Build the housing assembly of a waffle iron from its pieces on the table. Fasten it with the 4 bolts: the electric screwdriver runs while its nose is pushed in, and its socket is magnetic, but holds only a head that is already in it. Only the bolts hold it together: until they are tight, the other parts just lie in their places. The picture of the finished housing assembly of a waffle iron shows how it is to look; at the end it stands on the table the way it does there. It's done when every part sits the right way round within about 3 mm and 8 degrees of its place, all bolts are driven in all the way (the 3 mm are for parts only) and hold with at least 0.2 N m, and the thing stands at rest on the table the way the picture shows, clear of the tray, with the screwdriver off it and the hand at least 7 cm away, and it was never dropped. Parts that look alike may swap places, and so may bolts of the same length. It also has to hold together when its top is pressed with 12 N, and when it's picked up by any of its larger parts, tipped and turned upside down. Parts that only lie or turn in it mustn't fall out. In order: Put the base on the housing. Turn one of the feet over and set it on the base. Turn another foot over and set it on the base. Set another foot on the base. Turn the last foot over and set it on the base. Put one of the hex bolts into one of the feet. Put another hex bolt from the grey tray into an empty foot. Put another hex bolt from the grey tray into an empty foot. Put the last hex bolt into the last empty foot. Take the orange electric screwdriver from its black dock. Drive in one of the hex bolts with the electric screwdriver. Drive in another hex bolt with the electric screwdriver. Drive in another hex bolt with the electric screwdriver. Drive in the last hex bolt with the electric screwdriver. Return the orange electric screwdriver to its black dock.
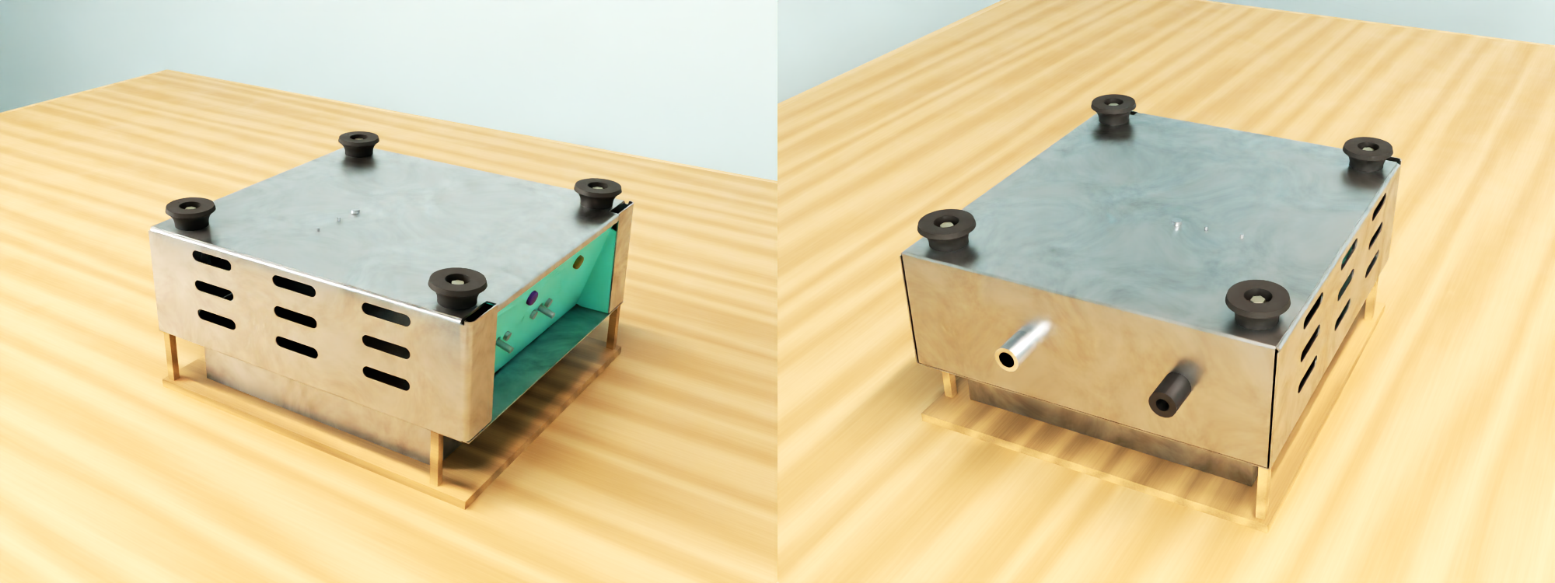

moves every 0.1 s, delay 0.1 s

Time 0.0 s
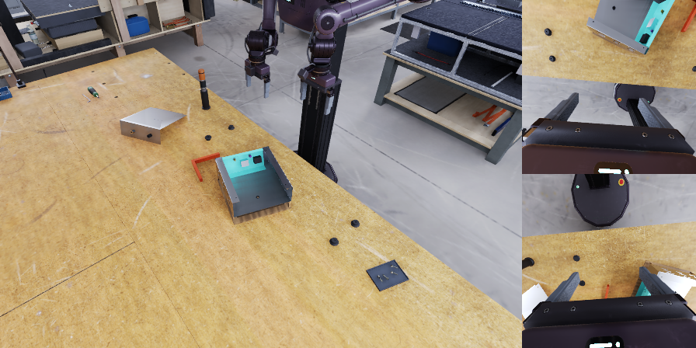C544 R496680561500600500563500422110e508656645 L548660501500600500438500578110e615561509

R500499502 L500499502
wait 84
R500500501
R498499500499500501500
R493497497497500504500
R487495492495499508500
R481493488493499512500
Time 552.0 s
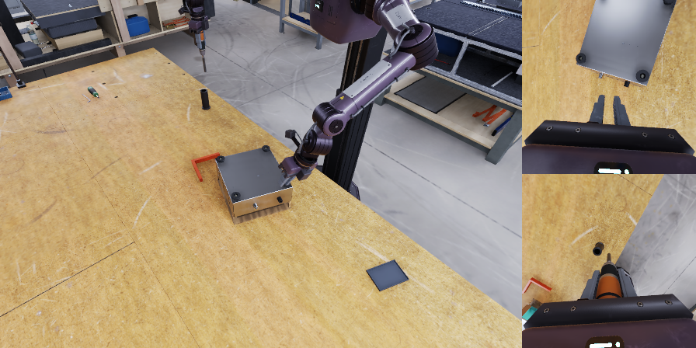C544 R426668646502600500535500594032e490583678 L517692436460591514580526554016e601587457

R498515482500501500500e488495481
R497517480e487497479 Le496500500
R497519480
R498514486
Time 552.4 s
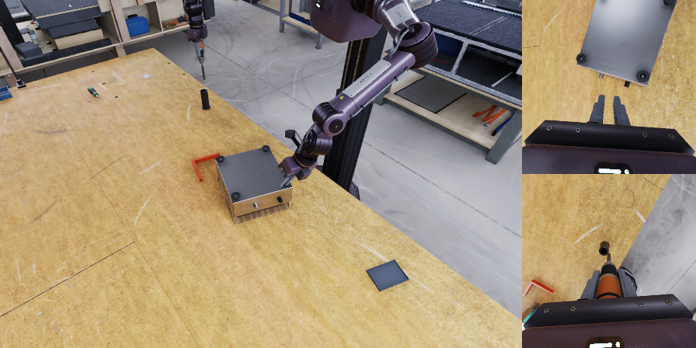C544 R424676637502600500536499593032e485583670 L517693435461591515580526554016e601587457

R500508490
R502504496
hold
hold
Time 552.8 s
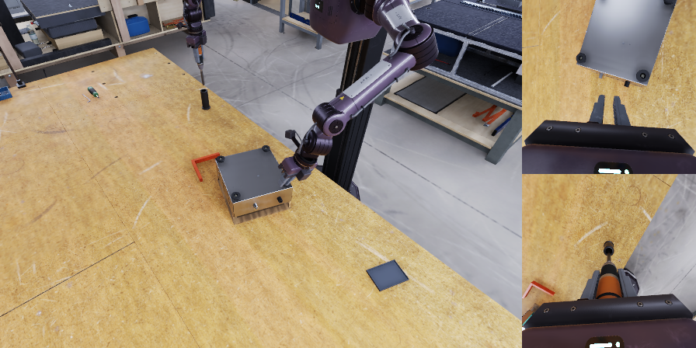C544 R424679635502600500536500593032e484584668 L517692435460591514580526554016e601587457

hold
R501499500
hold
hold
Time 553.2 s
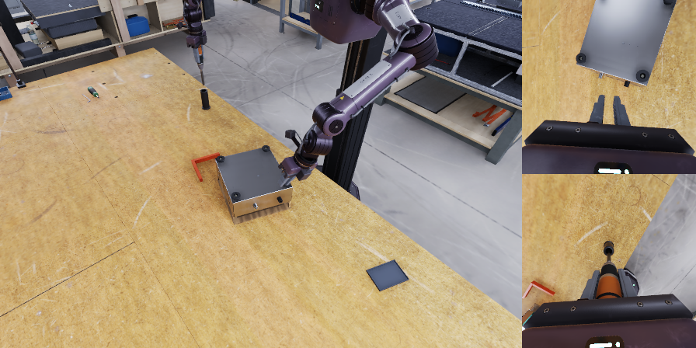C544 R424679634502600500536500593032e484584668 L517692435460591514580526554016e601587457

hold
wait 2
R501500501e497498494
R501505501
R500512502
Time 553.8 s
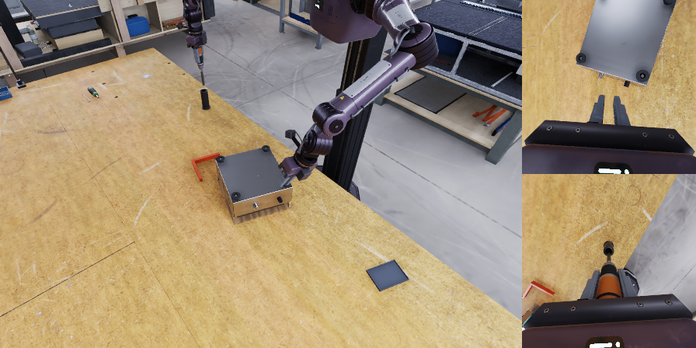C544 R424680635502600500536500593032e484583668 L517692435460591515580526554016e601586457

R501521503
R501525502
R503528501
R502528500
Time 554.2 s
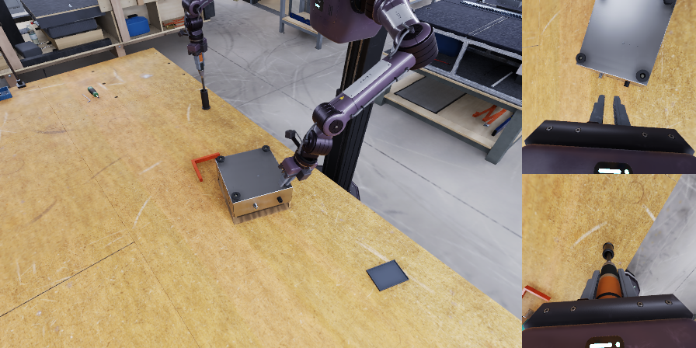C544 R424692635502600500536499593032e483589665 L517692435461591514580526554016e601586457

R501527500
R501526500
R501523502
R501519502
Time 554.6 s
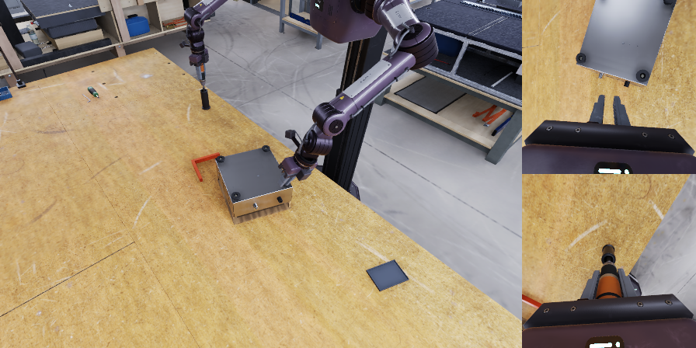C544 R424704635502600500536499593032e482596660 L517692435460591514580526554016e601586457

R502515501
R502512501
R502509501
R501506501
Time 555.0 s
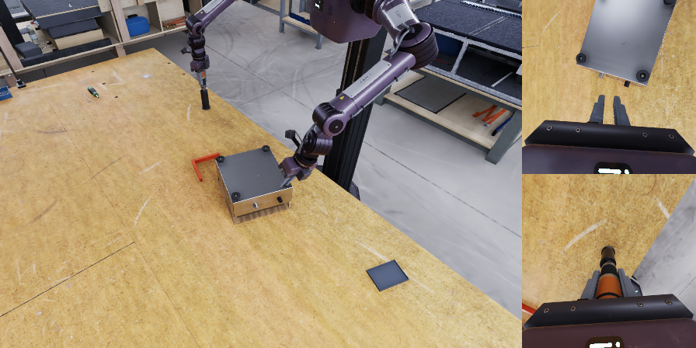C544 R424710635502600500536500593032e482599657 L517692435460591514580526554016e601586457

R501503500
R502502501501500500530
hold
hold
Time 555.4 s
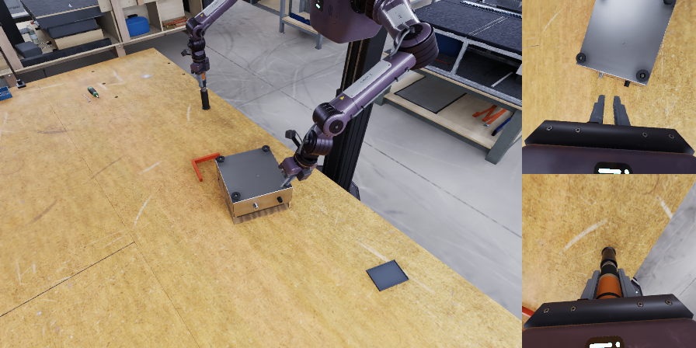C544 R424712635502600500536499593035e482601655 L517692435460591515580526554016e601586457

hold
hold
hold
hold
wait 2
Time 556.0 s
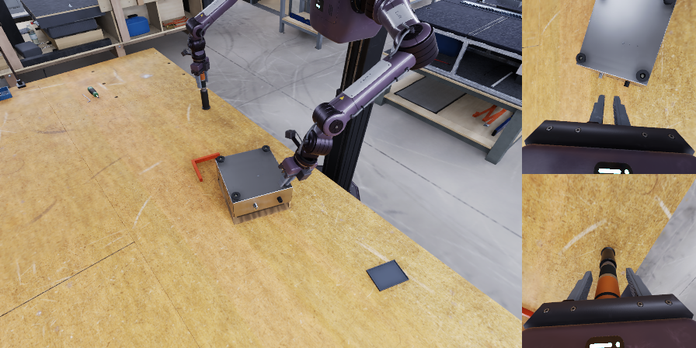C544 R424712635502600500536499593062e482601655 L517692435460591515580526554016e601586457

R501499501
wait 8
R502496501 L501498500
R501491501 L503496498
R501483501 L506492495
R502474500 L508488491
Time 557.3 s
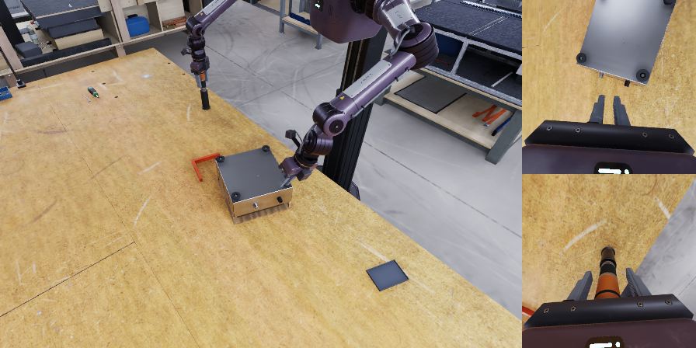C544 R424710635502600500536499593062e482598657 L518691434460591515580526553016e602586457

R502466500 L509486489
R502463500 L509486488
R504465502e501480512 L509487489
R508468504 L508491493e501499500
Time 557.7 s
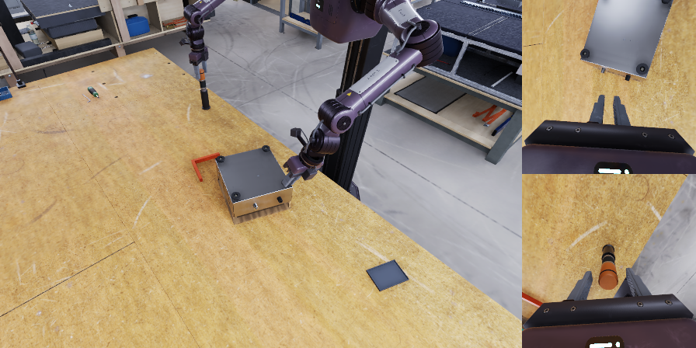C544 R424695635501600500536499593062e483589665 L521686429460591514580527554016e605585458

R514473507e508487518 L505494497
R519480509 L502496499e495497500
R522489511e512497520
R516492508499500500500 Le494497499
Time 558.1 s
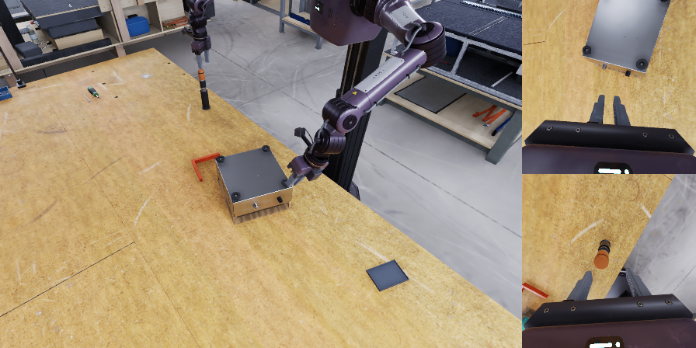C544 R430684638501600500536499593062e488583675 L523683427460591515580527554016e606585458

R512498506
R504497502 L499498500
hold
hold
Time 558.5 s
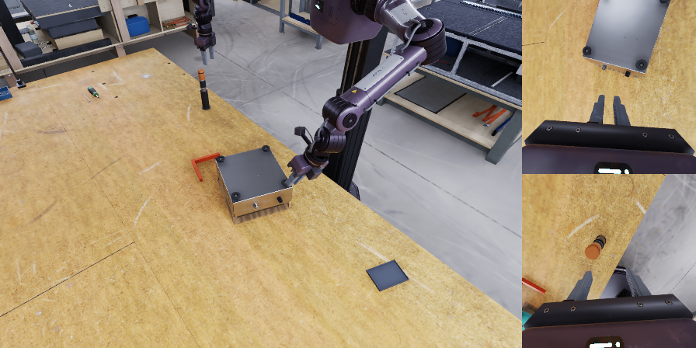C544 R434683640501600500536500593062e490583677 L523684427461591515580526554016e605584458

hold
hold
hold
hold
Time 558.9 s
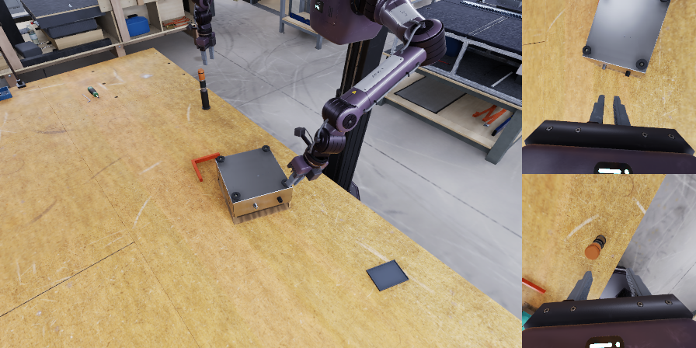C544 R434683640502600500536500593062e490583677 L523684427460591515580526554016e605584458

hold
hold
hold
hold
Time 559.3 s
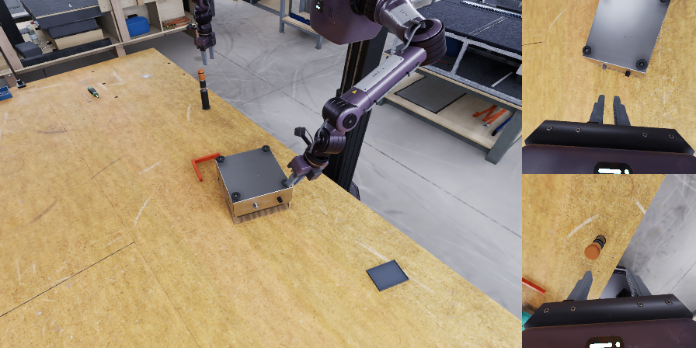C544 R434683640502600500536500593062e490583677 L523684427460591515580526554016e605584458

hold
hold
hold
hold
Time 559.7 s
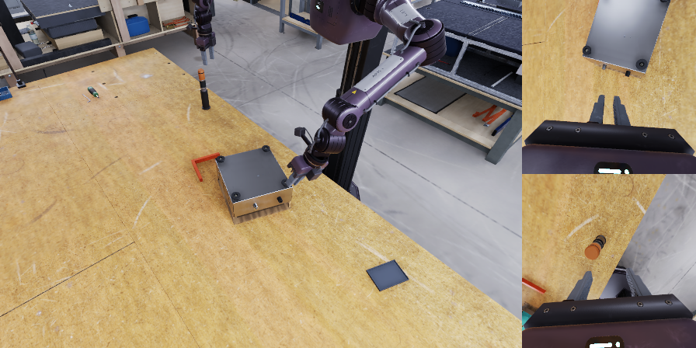C544 R434683640502600500536500593062e490583677 L523684427460591515580526554016e605584458

done
